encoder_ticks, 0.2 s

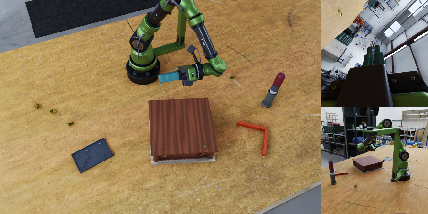R joints -45 25 -19 115 -105 138 -51, 283 -30 263, -21 -98 -5, 76 -19 62, 6. Camera 943 -341 1097, -53 24 -81, 41 91 1
1538,2328,1837,3358,859,3617,1473,6

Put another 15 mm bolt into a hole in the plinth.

1470,2332,1854,3383,802,3589,1380,0
